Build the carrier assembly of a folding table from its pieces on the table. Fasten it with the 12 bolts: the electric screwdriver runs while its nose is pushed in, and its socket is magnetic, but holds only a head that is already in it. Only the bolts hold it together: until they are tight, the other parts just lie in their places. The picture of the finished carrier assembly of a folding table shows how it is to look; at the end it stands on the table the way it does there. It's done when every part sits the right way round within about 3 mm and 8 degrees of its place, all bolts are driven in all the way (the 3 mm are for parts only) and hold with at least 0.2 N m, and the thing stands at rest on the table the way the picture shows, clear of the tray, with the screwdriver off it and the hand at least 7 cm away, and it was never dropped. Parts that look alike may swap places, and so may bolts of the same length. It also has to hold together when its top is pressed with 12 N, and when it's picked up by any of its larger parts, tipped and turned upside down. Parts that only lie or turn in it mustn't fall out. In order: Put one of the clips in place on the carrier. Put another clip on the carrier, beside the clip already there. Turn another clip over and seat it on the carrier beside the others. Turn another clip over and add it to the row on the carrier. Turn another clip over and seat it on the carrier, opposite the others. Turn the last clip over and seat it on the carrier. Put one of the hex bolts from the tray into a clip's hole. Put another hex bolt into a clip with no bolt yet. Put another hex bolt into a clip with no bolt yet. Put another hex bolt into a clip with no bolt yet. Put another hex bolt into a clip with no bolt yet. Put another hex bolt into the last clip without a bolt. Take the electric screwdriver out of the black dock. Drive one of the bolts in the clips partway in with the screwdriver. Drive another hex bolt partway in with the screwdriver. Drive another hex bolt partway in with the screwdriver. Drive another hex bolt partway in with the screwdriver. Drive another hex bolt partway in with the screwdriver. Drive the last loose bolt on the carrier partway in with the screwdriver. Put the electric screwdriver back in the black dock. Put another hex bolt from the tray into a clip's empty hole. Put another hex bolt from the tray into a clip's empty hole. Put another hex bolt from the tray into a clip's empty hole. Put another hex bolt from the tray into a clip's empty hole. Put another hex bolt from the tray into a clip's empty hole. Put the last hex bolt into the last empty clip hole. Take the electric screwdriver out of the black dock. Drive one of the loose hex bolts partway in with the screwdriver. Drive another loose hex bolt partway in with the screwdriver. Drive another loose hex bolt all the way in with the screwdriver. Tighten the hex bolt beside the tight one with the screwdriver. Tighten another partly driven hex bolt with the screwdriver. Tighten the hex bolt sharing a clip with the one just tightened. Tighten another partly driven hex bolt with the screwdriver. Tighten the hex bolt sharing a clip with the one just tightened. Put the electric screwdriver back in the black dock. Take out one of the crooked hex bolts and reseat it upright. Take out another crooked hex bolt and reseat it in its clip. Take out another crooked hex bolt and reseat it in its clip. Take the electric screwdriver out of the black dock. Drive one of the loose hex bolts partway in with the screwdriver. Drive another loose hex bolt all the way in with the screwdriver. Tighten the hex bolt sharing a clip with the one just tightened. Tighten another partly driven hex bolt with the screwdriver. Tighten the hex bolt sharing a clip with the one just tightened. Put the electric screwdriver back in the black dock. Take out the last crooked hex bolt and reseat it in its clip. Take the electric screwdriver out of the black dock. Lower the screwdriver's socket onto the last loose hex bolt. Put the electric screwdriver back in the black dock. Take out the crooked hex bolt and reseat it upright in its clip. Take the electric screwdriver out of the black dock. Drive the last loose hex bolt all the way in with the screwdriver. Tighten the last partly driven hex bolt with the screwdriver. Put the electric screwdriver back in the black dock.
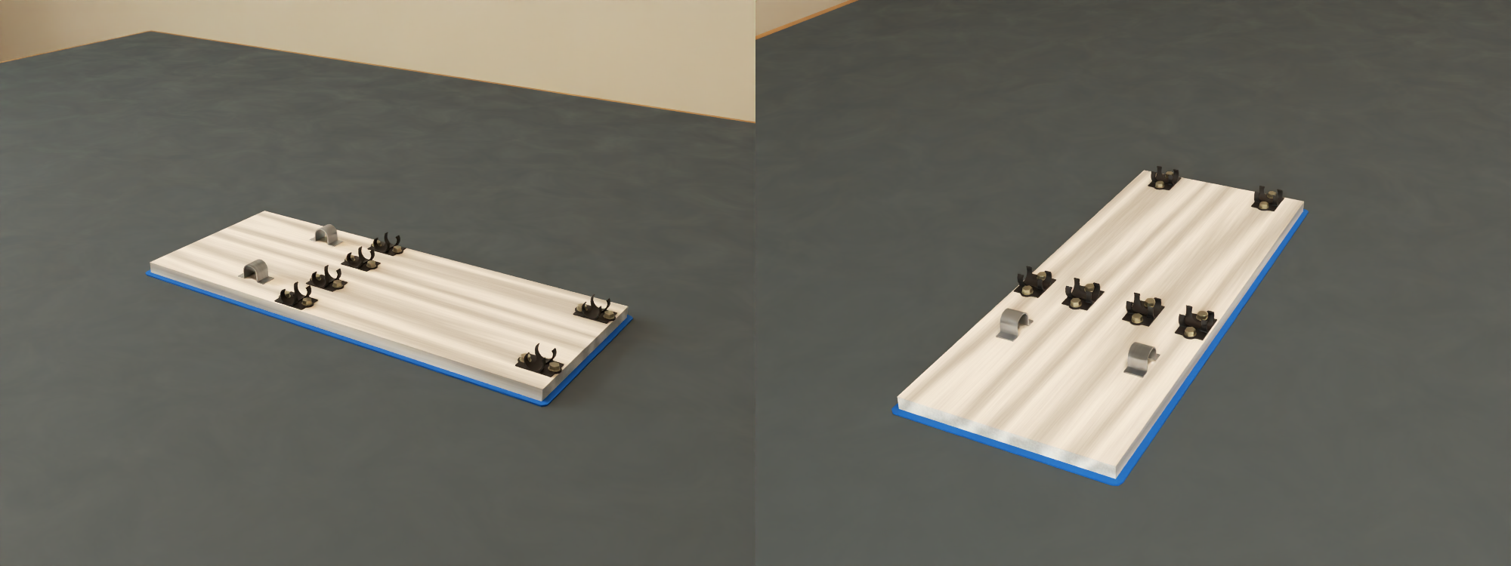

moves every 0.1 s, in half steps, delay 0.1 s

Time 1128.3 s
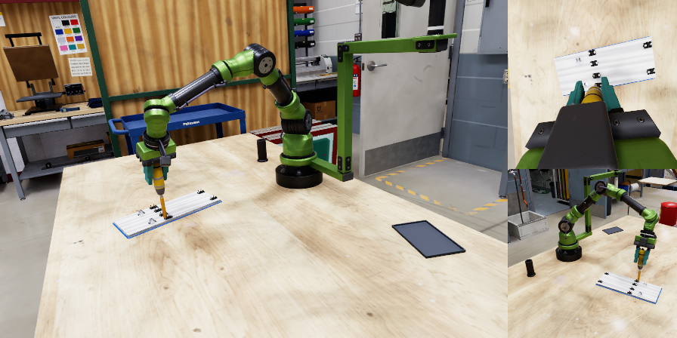C520 R419586484474590536579499561034e500510498

R502510499
R502510499
R502510499
hold
